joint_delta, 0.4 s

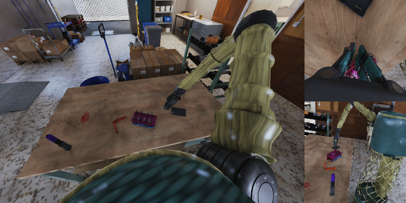R joints 131 47 -3 112 -19 -14 -86, 607 -438 880, 16 33 -93, -91 42 0, 12. Torso joints 770. Base. Head -27 47. Camera 121 -37 1618, 61 -31 -73, -45 -89 0

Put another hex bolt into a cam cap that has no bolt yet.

R460652587388433243228500 T497 B500500500
